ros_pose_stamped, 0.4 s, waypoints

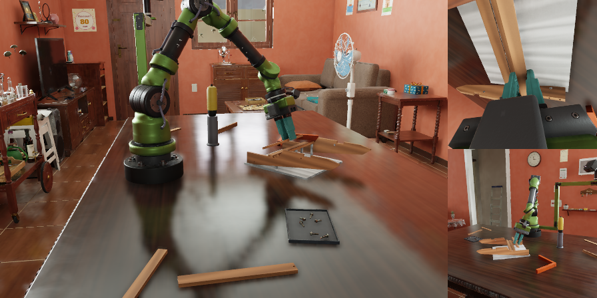R 428 89 73, 25 -29 -92, -60 70 -38, 17. Camera 73 -1130 382, 11 96 -27, 99 -12 -2
pose: {position: {x: 0.4282, y: 0.0892, z: 0.0734}, orientation: {x: -0.338, y: 0.920, z: -0.184, w: 0.066}}
gripper: {position: 0.0167}

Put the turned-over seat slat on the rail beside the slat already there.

pose: {position: {x: 0.4282, y: 0.0893, z: 0.0697}, orientation: {x: -0.338, y: 0.920, z: -0.184, w: 0.066}}
gripper: {position: 0.0000}
